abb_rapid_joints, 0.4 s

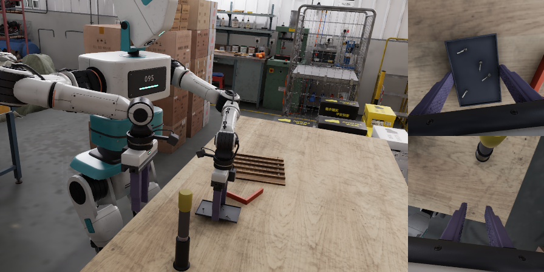R joints 119 64 -123 110 -80 81 22, 421 -331 177, 0 0 -100, 34 -94 0, 38. L joints 76 4 -93 68 78 -81 -97, 495 -11 29, 0 1 -100, -32 95 1, 96. Torso joints 354. Base. Camera 982 -924 678, -50 80 -35, 83 55 7
T_ROB_R: MoveAbsJ [119.3,64.1,-122.5,110.2,-80.3,80.6,21.7], vmax, fine, tool0;
T_ROB_R: g_MoveTo 37.8;
T_ROB_L: MoveAbsJ [75.6,4.3,-93.1,67.6,78.2,-81.4,-97.0], vmax, fine, tool0;
T_ROB_L: g_MoveTo 95.8;
Set_torso [354.0];
Set_base [0.0,0.0,0.0];

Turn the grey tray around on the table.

T_ROB_R: MoveAbsJ [119.3,64.2,-122.5,110.3,-80.4,80.6,21.8], vmax, fine, tool0;
T_ROB_L: MoveAbsJ [74.9,4.5,-93.5,67.8,77.5,-80.3,-100.6], vmax, fine, tool0;
T_ROB_L: g_MoveTo 79.9;
